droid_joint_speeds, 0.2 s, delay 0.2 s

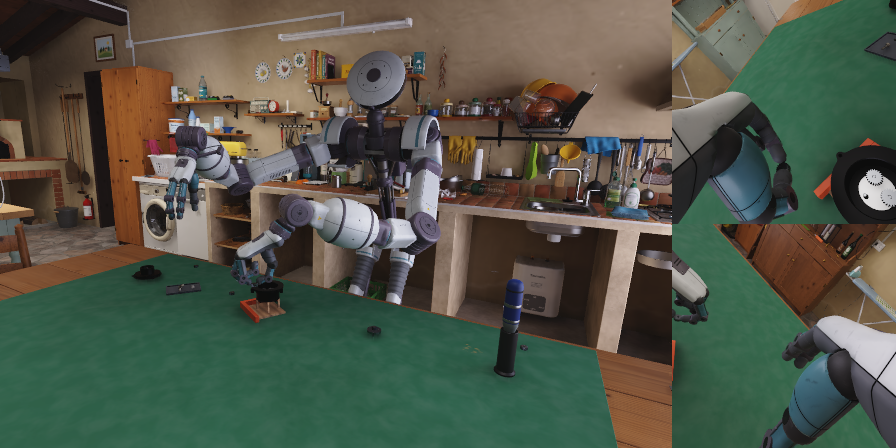R joints 78 47 -35 91 64 -79 1, 827 -334 307, 0 -1 -100, 91 42 0, 116, tips 21 -10 153, 34 126 154, 9 127 154. L joints 72 14 -43 78 45 -70 -5, 852 -40 120, 0 -1 -100, -72 69 -1, 3, tips 25 -41 133, 27 -73 135, 8 -56 78. Torso joints 480. Base. Camera 1669 665 531, -86 -46 -21, -48 88 2

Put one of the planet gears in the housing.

[0.00, 0.00, 0.00, 0.00, 0.00, 0.00, 0.00, 0.02, 0.000, 0.000, 0.000, 0.000, 0.000, 0.000, 0.000, 0.000, 0.000, -0.11, 0.05, -0.02, 0.24, -0.07, -0.05, 0.13, 1.00, 0.000, 0.000, 0.000, 0.000, 0.000, 0.000, 0.000, 0.000, 0.000, 0.000, 0.000, 0.000, 0.00]
